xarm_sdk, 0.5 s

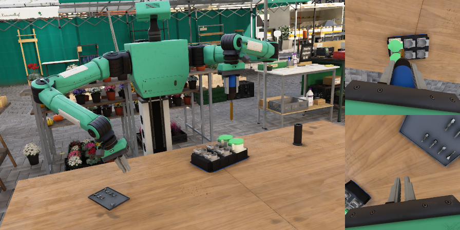R 564 -312 84, 3 39 -92, -32 -87 -38, 9. L 547 196 343, -1 -2 -100, 0 -100 2, 36. Base. Camera 1671 -445 600, -92 29 -27, 32 94 -7
right.set_servo_cartesian([564.2, -312.1, 84.1, -157.8, 5.4, -17.8])
right.set_gripper_position(68)
left.set_servo_cartesian([547.0, 195.9, 343.3, 179.1, 0.4, 0.0])
left.set_gripper_position(277)
base.move(0.0, 0.0, 0.0)

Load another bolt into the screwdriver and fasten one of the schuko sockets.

right.set_servo_cartesian([573.9, -376.7, 68.6, -177.6, 2.7, -52.6])
right.set_gripper_position(72)
left.set_servo_cartesian([547.8, 265.3, 256.2, 179.0, 0.5, -0.1])
left.set_gripper_position(0)
base.move(0.0, -0.1, 0.0)
